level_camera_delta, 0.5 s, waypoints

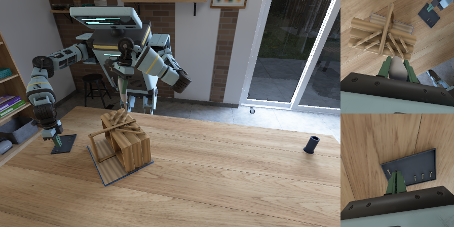R -604 675 743, 0 100 0, -10 0 99, 2. L -238 390 819, -20 97 -16, -61 1 80, 33. Base. Camera 1468, 0 54 84, 100 0 0

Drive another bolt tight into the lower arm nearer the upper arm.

R500500500500500500502 L500502500501500500467 B500500500
